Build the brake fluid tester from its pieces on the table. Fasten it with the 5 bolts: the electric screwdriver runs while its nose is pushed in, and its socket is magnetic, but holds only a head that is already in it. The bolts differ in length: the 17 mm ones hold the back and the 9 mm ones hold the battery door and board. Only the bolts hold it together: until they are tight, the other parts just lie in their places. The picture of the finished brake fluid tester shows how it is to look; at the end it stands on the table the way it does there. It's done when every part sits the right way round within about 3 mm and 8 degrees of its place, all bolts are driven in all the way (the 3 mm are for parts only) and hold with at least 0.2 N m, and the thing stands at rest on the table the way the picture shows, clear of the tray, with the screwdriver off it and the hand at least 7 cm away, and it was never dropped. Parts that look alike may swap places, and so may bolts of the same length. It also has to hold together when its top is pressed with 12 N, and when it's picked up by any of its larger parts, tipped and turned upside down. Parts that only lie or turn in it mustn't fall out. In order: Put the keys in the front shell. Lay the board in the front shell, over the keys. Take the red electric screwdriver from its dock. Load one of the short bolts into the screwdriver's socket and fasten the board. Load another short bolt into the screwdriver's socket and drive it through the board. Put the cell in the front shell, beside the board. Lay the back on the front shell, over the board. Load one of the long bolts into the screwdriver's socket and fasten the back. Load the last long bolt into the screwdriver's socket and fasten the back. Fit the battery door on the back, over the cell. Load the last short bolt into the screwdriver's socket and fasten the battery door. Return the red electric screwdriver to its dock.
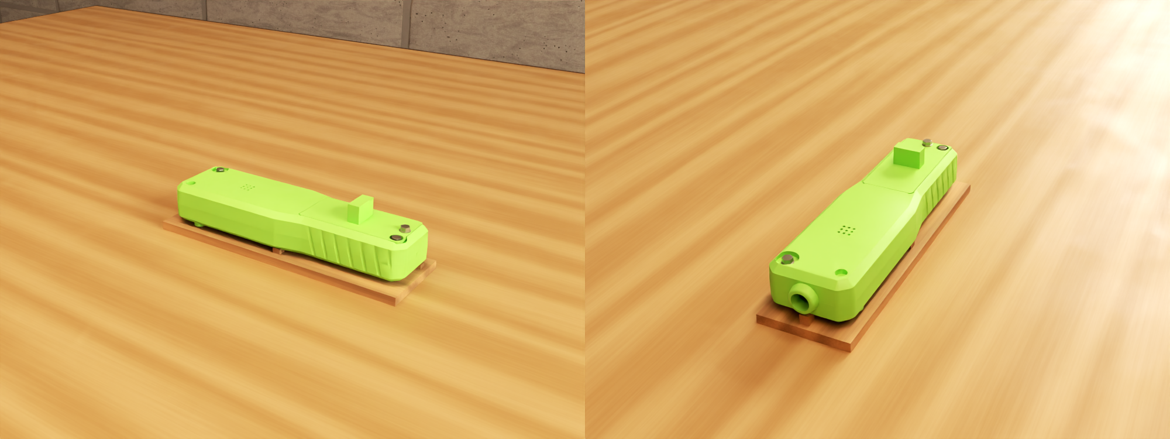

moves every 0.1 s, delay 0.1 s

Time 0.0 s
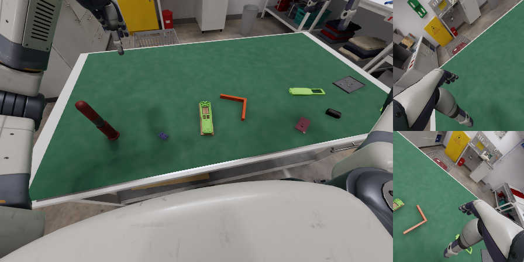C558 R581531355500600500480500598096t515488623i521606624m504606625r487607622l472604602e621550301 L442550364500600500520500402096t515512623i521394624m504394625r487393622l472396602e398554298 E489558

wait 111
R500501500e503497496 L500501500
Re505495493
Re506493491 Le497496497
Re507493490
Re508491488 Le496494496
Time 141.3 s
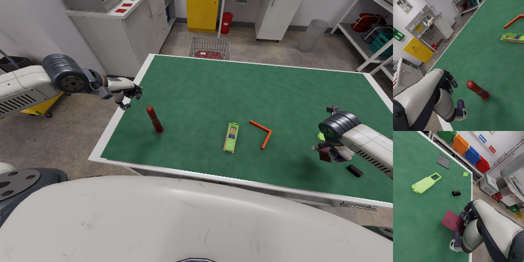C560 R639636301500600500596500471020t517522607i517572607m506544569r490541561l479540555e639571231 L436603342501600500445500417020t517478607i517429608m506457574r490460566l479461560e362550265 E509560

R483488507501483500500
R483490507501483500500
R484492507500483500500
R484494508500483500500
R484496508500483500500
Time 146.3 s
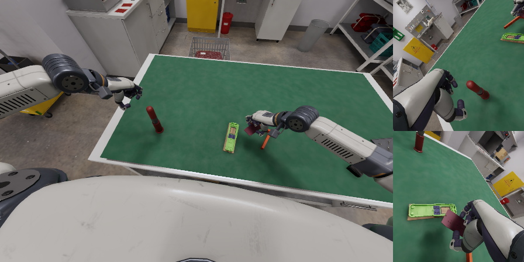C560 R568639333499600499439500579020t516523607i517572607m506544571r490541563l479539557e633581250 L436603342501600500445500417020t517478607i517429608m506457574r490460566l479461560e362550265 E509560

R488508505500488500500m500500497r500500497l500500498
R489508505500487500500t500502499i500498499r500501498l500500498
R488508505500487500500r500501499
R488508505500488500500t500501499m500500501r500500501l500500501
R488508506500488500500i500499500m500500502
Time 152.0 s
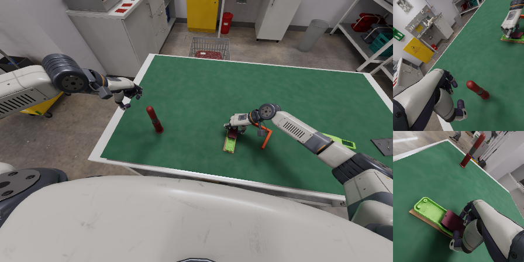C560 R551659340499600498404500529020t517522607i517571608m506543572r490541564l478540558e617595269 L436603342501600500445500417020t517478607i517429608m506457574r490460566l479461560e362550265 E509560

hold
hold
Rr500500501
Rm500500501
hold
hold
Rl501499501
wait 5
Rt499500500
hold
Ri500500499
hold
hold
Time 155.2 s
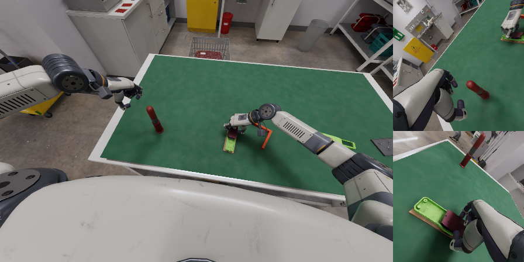C560 R551659340499600498404500529020t517522606i517572608m506544570r490541562l479540556e617595269 L436603342501600500445500417020t517478607i517429608m506457574r490460566l479461560e362550265 E509560

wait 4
R500500500499501500500
R500501500497501501500
R501503501496501501500
R501504502496501502500
R500504502497501501500
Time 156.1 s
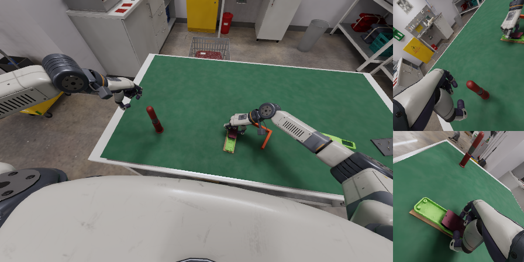C560 R551660340497600494405500531020t517522606i517572608m506544570r490541562l479540556e616595270 L436603342501600500445500417020t517478607i517429608m506457574r490460566l479461560e362550265 E509560

R499504501498500501500
R500502500499500500500
R501502500
hold
hold
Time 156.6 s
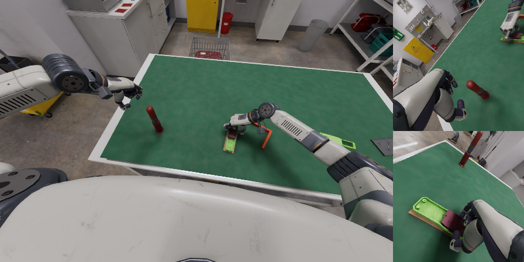C560 R551661341497600492405500531020t517523606i517572608m506544570r490541562l479540556e615596270 L436603342501600500445500417020t517478607i517429608m506457574r490460566l479461560e362550265 E509560

Rt500501500i500498499
hold
Rr500500499l500500499
Rt500502500i500497499m500500499
Ri500498499
Rt500501500i500499500
Rt500499500i500501500m500500501r500500501l500500501
Rt500497500i500503500
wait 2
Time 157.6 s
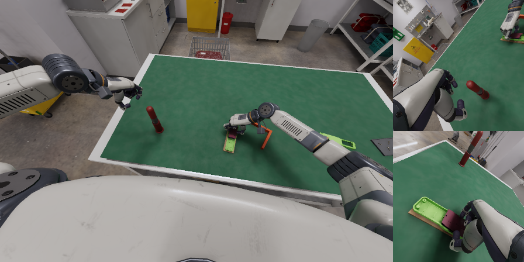C560 R551661341497600492405500531021t517522606i517573607m506544570r490541562l479540556e615596270 L436603342501600500445500417020t517478607i517429608m506457574r490460566l479461560e362550265 E509560

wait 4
Rt499499500i499500500
hold
Rt500499501
hold
R500500500
R500499500
R500496500
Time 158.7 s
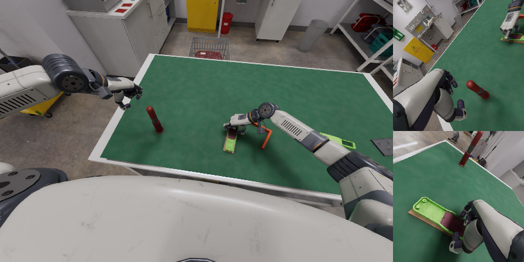C560 R551661341497600492405500531025t516519606i516574607m506544570r490541563l479540557e615596270 L436603342501600500445500417020t517478607i517429608m506457574r490460566l479461560e362550265 E509560

R500495501
R500494501m500500502r500500502l500500501
R500496500m500500503l500499502
Rm500500503r500500502l500499502
Rr500500502
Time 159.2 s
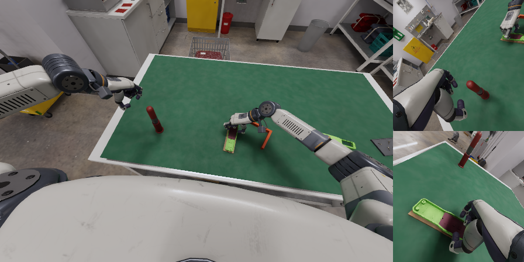C560 R551658341497600492405500531025t516519607i516574607m506544573r490541565l479539558e615595271 L436603342501600500445500417020t517478607i517429608m506457574r490460566l479461560e362550265 E509560

Rm500500501l500500501
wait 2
Rt500504500i500496501
R500501501t500505500
R501501502501500500500i501495500
R501500503503500501500i501495500e502498500
R502500504504500501500t501502500i501495500
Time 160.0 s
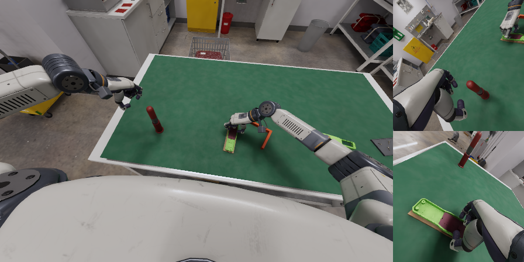C560 R551659341497600493405499531018t516524607i517569608m506543574r490541566l479539559e616595270 L436603342501600500445500417020t517478607i517429608m506457574r490460566l479461560e362550265 E509560

R502500504504500501500t501502500i501495500
R501500504504500501500t500503500i500495500
R501501504504500500500t500503500i500495500
R501501503503500500500t500504500i500495500
R501503503502500500500t501504500i501495500
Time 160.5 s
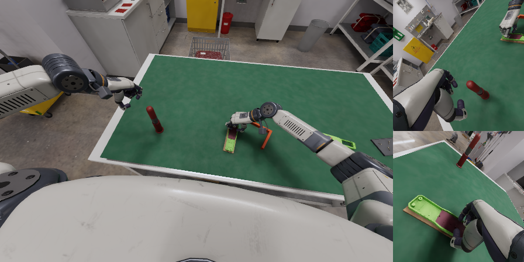C560 R552659344496600500405496531009t517528607i518561608m506543574r490541566l479539559e616595269 L436603342501600500445500417020t517478607i517429608m506457574r490460566l479461560e362550265 E509560

R501505502t501504500i501495500
R500505501501500500500t500504500i500495500
R500504500t500504500i501495500
R499503500t500504499i501495499
R500502500t500504499
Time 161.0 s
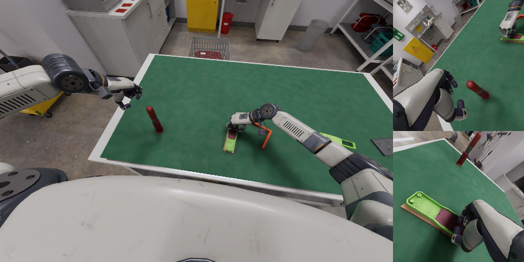C560 R552661344495600501405495531001t518533607i519555608m506543574r490541566l479539559e616596269 L436603342501600500445500417020t517478607i517429608m506457574r490460566l479461560e362550265 E509560

Rt500503500
R501501500t500503500
Rt500504500
R501501501t500500499
R500500501t500502498i500497499m500500499r500500499l500500499
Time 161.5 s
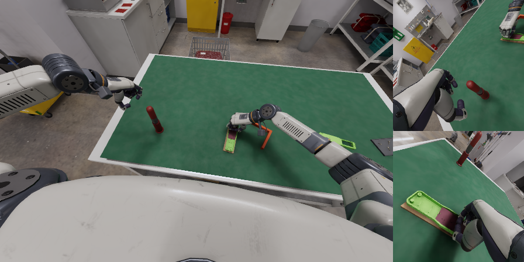C560 R552661344496600502405495531000t518538607i520551607m506543574r490541566l479539559e615596269 L436603342501600500445500417020t517478607i517429608m506457574r490460566l479461560e362550265 E509560

R499500501t500503498m500500497r500500497l501500497
R498500501i500497498m500500497
R498500500t500504499i500497499m500500497r500500497l501500497
R499500499m500500497r500500497l500500498
Ri501497499m500500497r500500497l500500498
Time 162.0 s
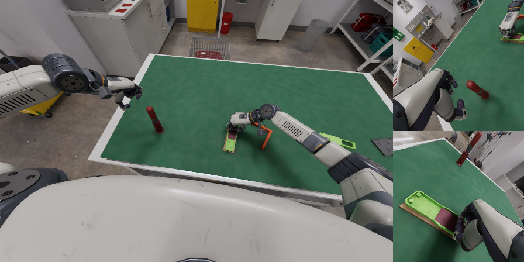C560 R552661345495600502405495531000t517539606i519550607m507544570r490541562l479539556e615596269 L436603342501600500445500417020t517478607i517429608m506457574r490460566l479461560e362550265 E509560

R500501498t501504498m500500497r500500497l500501498
R501501498m500500497r500501497
R502501498i500497498m500500497l500501499
R502500499m500501498l500501499
R502500501r500501499
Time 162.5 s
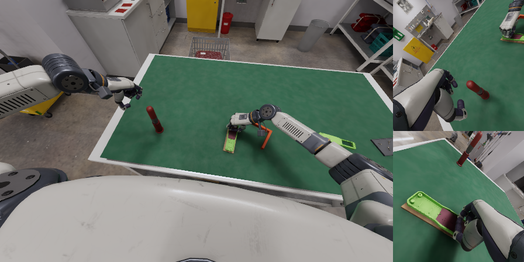C560 R552661344496600502405495531000t518539606i520550607m507544565r490541558l479540553e616596269 L436603342501600500445500417020t517478607i517429608m506457574r490460566l479461560e362550265 E509560

hold
R501501503
R500501503
R499500502
R498501501
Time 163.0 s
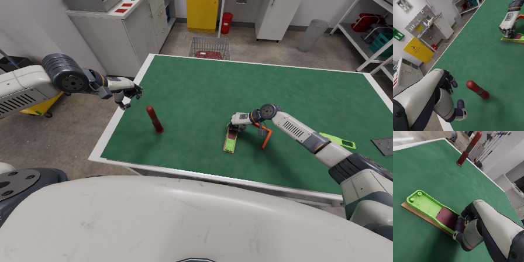C560 R553661345495600502405495531000t518539606i519550607m507545564r490542558l479541552e615596269 L436603342501600500445500417020t517478607i517429608m506457574r490460566l479461560e362550265 E509560

R497501500
R498501499
R499501498
R500501498
R501500499
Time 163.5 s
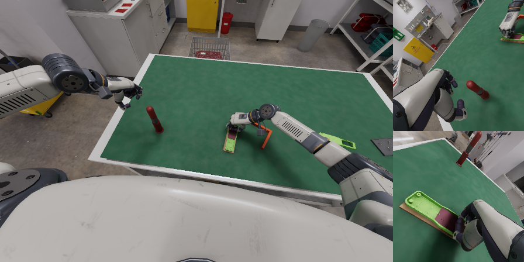C560 R552661345495600502405495531000t518539606i519550607m507545564r490542558l479541552e615596269 L436603342501600500445500417020t517478607i517429608m506457574r490460566l479461560e362550265 E509560

R501498500
R501493500t500498500i500504500m500500502r500500501l500500501
R501488501t498487502i498517501r500499504
R501481501t498479502i497523501m500500505l500498505
R500475501t498482501i497522500m500500506r500499506l500499503
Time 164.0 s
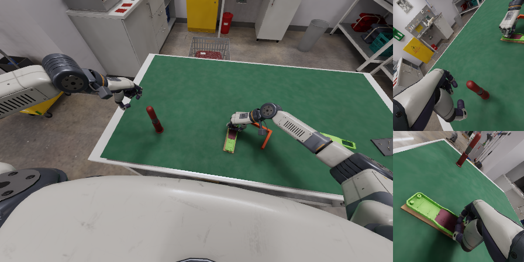C560 R552658344496600501405495531006t517531607i518561608m507544566r490541560l479541553e617594269 L436603342501600500445500417020t517478607i517429608m506457574r490460566l479461560e362550265 E509560

R500475500t499489500m500500506r500499505l500499502
R499482499t499495499m500499504r500499503l500500502
R499490499
Rt501499500r500500501l500500502
Rl500500502
